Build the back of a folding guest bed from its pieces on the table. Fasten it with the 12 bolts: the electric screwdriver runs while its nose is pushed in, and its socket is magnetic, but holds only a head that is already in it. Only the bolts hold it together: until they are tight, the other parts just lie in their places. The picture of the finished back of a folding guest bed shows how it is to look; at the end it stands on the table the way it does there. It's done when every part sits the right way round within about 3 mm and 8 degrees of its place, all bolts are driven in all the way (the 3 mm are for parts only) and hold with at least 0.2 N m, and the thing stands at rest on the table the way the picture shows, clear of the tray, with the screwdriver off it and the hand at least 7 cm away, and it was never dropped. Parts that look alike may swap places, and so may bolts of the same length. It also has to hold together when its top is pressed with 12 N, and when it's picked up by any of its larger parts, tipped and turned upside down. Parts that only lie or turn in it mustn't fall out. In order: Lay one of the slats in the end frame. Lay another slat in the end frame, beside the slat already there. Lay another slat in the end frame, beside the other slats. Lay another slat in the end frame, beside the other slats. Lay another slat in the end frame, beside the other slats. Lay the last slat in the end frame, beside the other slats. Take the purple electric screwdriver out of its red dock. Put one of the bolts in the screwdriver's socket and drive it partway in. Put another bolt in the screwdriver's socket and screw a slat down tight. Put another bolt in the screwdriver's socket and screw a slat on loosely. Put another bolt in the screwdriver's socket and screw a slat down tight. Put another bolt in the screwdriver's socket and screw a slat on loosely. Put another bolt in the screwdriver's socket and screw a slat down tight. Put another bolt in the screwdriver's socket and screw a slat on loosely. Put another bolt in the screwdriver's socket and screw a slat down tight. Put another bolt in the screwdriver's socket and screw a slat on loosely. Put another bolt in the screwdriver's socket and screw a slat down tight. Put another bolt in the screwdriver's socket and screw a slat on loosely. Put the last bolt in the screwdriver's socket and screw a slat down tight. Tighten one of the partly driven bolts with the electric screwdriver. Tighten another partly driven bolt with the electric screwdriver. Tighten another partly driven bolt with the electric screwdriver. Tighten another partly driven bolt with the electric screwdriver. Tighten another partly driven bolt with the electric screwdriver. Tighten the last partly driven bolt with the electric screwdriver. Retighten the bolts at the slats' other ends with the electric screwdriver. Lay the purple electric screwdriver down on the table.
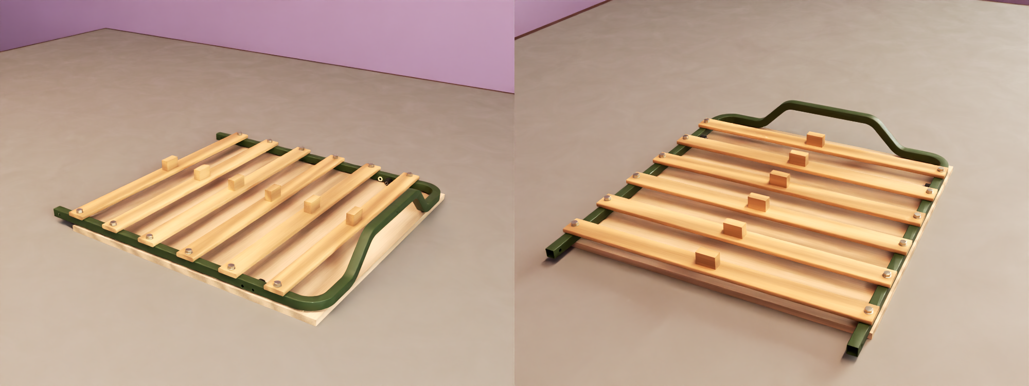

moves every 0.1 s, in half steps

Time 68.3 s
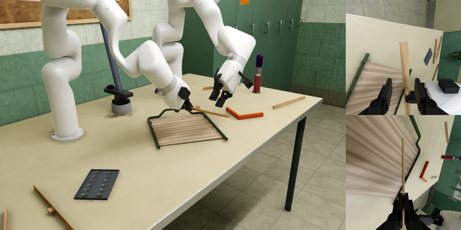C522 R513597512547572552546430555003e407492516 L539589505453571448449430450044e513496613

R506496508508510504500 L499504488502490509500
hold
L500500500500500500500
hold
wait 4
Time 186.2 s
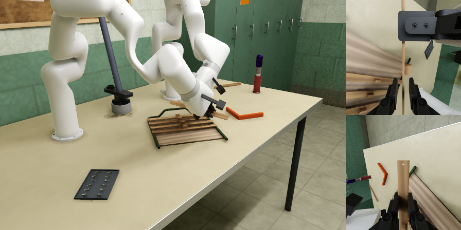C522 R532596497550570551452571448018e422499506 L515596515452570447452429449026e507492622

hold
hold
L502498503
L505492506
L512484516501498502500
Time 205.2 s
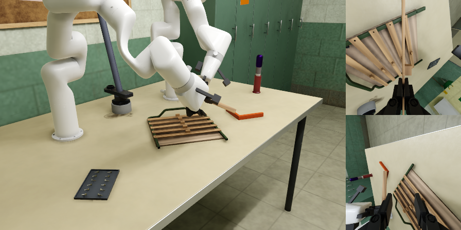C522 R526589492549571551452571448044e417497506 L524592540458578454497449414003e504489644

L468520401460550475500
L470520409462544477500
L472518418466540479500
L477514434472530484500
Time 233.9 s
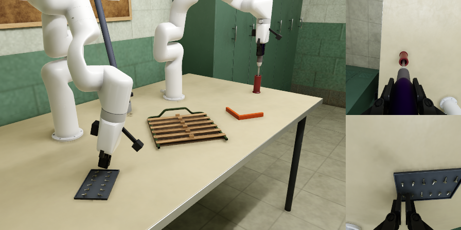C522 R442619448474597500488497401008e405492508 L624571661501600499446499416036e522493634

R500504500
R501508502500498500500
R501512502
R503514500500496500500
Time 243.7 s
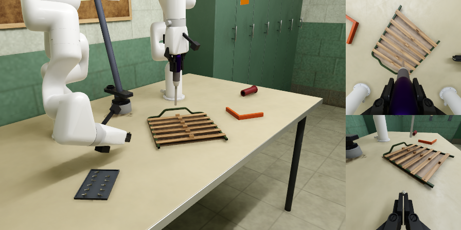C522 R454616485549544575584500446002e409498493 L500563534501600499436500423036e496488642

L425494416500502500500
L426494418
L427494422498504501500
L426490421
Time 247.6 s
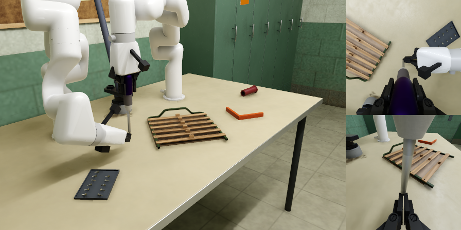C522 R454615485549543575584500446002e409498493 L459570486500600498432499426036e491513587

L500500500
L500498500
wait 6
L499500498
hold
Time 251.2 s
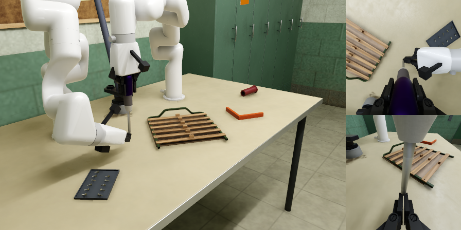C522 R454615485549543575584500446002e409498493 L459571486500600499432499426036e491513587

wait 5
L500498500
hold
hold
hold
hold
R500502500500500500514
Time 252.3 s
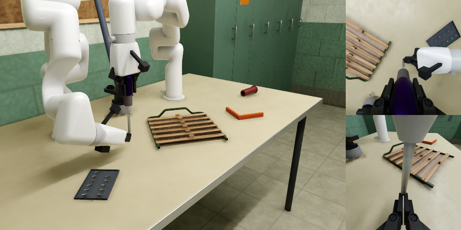C522 R454615485549543575584500446002e409498493 L459571486500600499432499427036e491513587

R500502500500500500509
hold
hold
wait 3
R499498498
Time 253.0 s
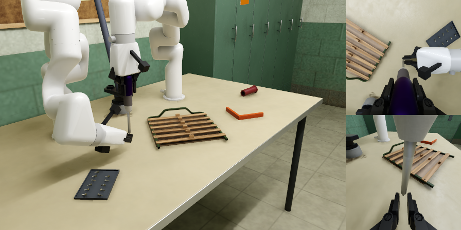C522 R454616485549543576584500446015e409498493 L459571485500600498432499426036e491513587

R495494494 L500496500
R491490482498500501500 L500490500
R487488470498502507500 L504482502
R484490459494506522500 L518476507
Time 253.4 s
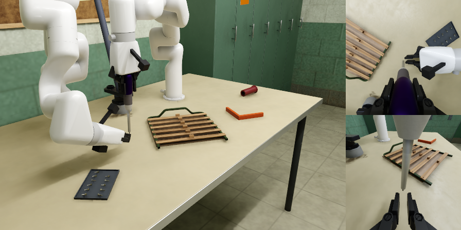C522 R452614481549545575584501445015e407497493 L459569486500600498432499427036e491513587

R482496453490510536494 L537478509499498498500
R487498447484514551500 L562486515499496498500
R487502441479522564500 L578496523500496500500
R492504441474526568500 L592500527499494498500
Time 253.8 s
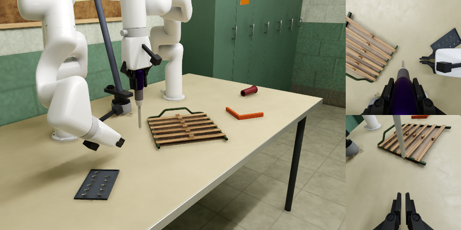C522 R449613471537567565573523435008e403494500 L471567489501600498434499425036e495507593

R488506439472530568500 L596502529499494498500
R488504439467532566500 L597504531499494498500
R488504436463536564500 L605506530499494498500
R488504439460538559500 L601506526499494498500
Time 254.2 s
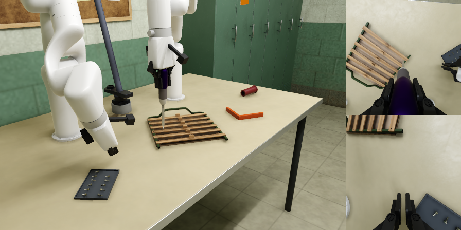C522 R446614458512590542540535415008e401492505 L492568494503600497437499422036e501500602

R489504440457540556500 L598506525499494498500
R489506443457538549500 L601508526
R490510447458534543500 L606506526499494498500
R488516459466528534500e537510502 L605506527499494498500
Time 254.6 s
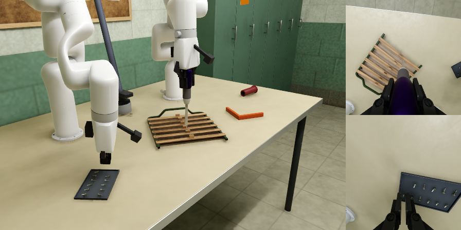C522 R443615446485598515503515401008e405492506 L514570500504600496440499420036e505497608

R492518473476518521500 L594504526499494498500
R492520486484510512500 L596504526499494498500
R495516496 L598508528499494498500
L588514525499494498500
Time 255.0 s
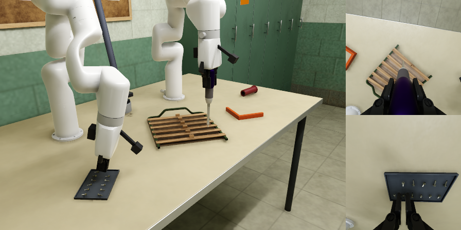C522 R442619442475597505493504400008e410494506 L534572505505600495444499417036e509496611

L573516519499496498500
L552520515
L536524510500498500500
L515520503
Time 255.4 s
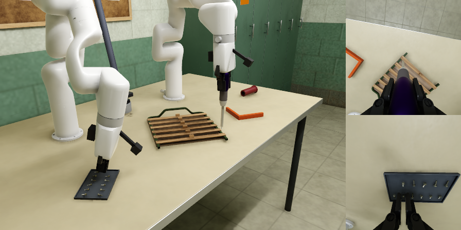C522 R442619442475597505493503400008e410494506 L546575508505600495445499416036e511496611

L506514501
L500506500
L500500500
hold
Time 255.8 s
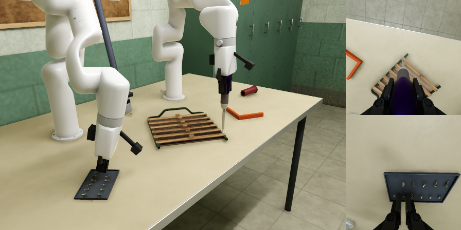C522 R442619442475597505493503400008e410494506 L547578508505600495446498416036e512497611

L500498500
hold
hold
hold
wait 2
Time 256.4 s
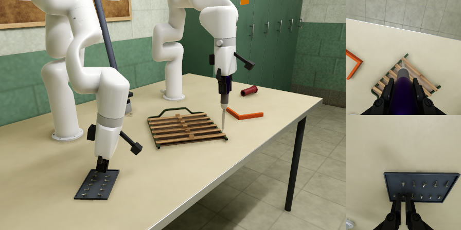C522 R442619442475597505493503400008e410494506 L547578508505600495446498416036e512497611

hold
hold
hold
hold
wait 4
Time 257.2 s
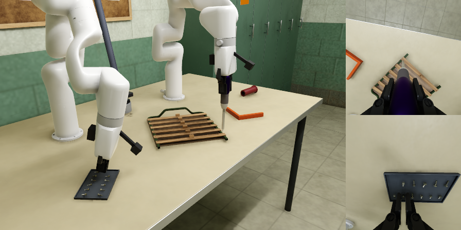C522 R442619442475597505493503400008e410494506 L547578508505600495446498416036e512497611

hold
hold
hold
hold
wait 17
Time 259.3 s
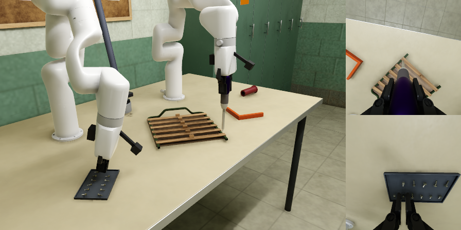C522 R442619442475597505493503400008e410494506 L547578508505600495446498416036e512497611

hold
hold
hold
hold
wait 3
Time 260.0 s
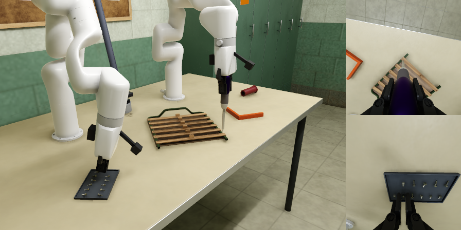C522 R442619442475597505493503400008e410494506 L547578508505600495446498416036e512497611

hold
hold
hold
hold
hold
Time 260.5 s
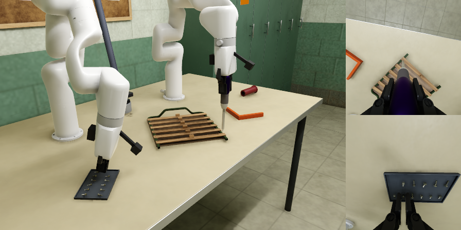C522 R442619442475597505493503400008e410494506 L547578508505600495446498416036e512497611

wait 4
L502498499
L503502498
L505504496
L506506498
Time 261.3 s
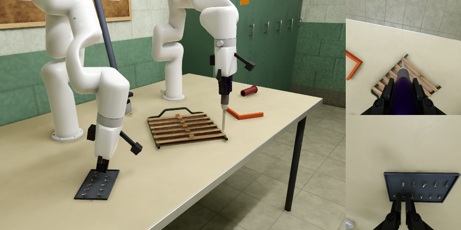C522 R442619442475597505493503400008e410494506 L548579508505600495446499416036e512497610

L506504498
L504504499
L500504500
hold
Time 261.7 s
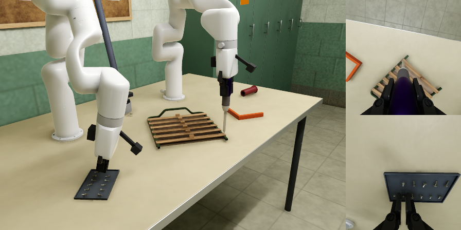C522 R442619442475597505493503400008e410494506 L548581508505600495446498416036e513497609

L497500500
hold
hold
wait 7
L503500500
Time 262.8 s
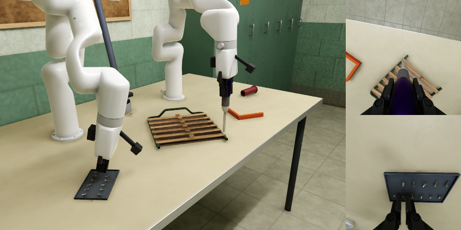C522 R442619442475597505493503400008e410494506 L548581508505600495446498416036e512497609

L500500500
L500502500
L497502500
hold
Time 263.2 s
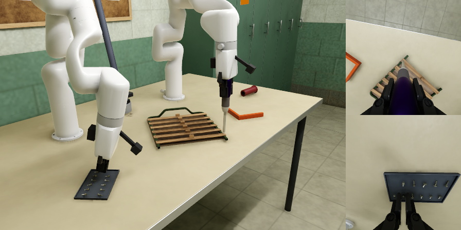C522 R442619442475597505493503400008e410494506 L548581508505600495446498416036e513498609

L500500500
L502500499
hold
L501500502
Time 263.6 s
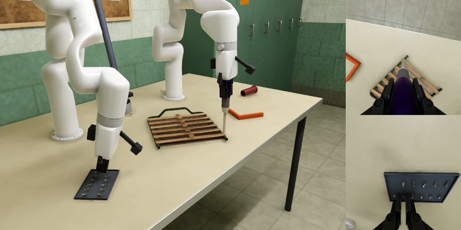C522 R442619442475597505493503400008e410494506 L548582507505600495446499416036e513498609

hold
L498500504
hold
L497500500
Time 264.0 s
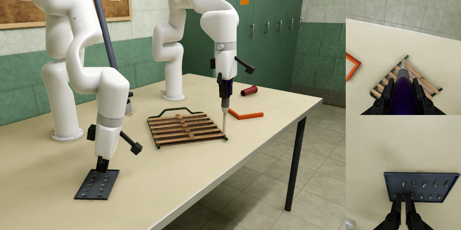C522 R442619442475597505493503400008e410494506 L548582508505600495446498416036e512497610

hold
L499500496
L500498497
hold
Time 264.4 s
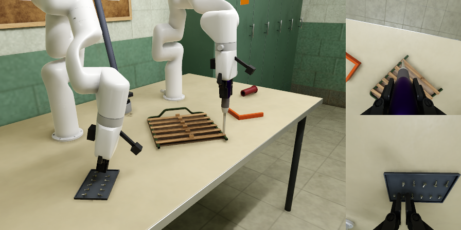C522 R442619442475597505493503400008e410494506 L548582507505600495446499416036e513498609

L502498499
L500498500
L501498502
L501498502499500498500
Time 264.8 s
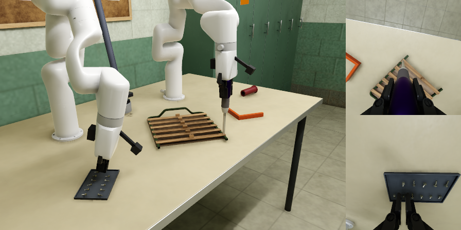C522 R442619442475597505493503400008e410494506 L548582508505600495446499416036e513498609

hold
hold
L500498500
hold
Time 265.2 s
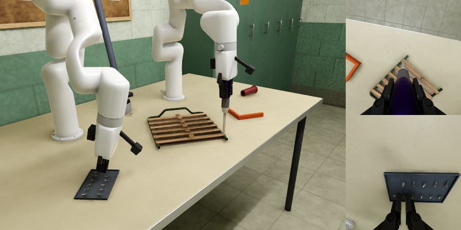C522 R442619442475597505493503400008e410494506 L548582508505600495446499416036e513498609

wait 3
L500502500
L500506500
L500510500
L501516502
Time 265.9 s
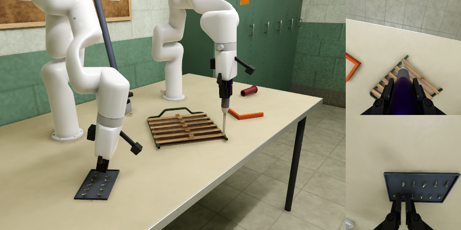C522 R442619442475597505493503400008e410494506 L548582508505600495446499416036e513498609

hold
L500512503
L498512501
hold
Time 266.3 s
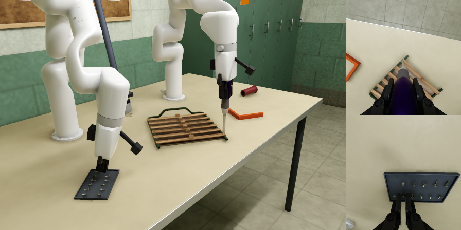C522 R442619442475597505493503400008e410494506 L548583508505600495446499416036e513498609

L502512499
L502512499
L503512500
hold
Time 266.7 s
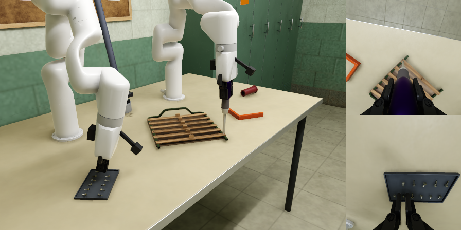C522 R442619442475597505493503400008e410494506 L548583507505600495446499416036e513498608

L501512502
L500512503
hold
hold
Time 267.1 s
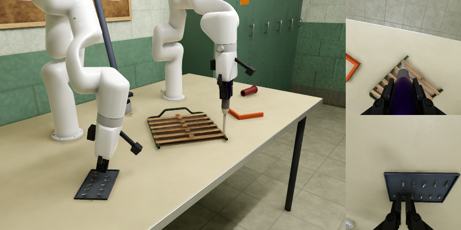C522 R442619442475597505493503400008e410494506 L548583507505600495446499416036e513498609

L498512501
hold
L498514501
hold
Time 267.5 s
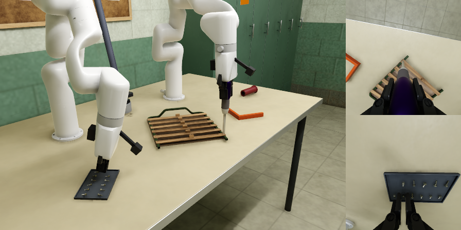C522 R442619442475597505493503400008e410494506 L548583507506600495446499416036e513498609

L500508503
L501498502
L502498503
L501502502
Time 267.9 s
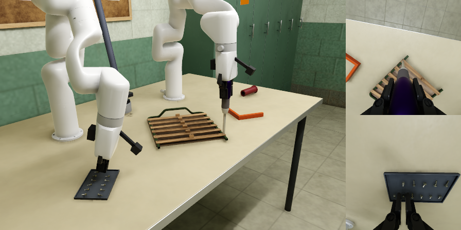C522 R442619442475597505493503400008e410494506 L548583507506600495446499416036e513498609

hold
hold
hold
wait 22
R500502500 L504500502500500503500
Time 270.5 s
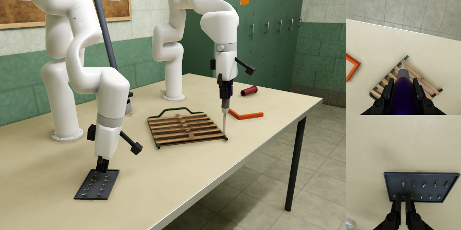C522 R442619442475597505493503400008e410494506 L548583508505600495446498416036e513498609

R501506502501502502500 L511502501499500506500
R501512502501504502500 L524502504495500514500
R501516502500504500500 L536504507494500522500
R500516500 L549508510492500532500
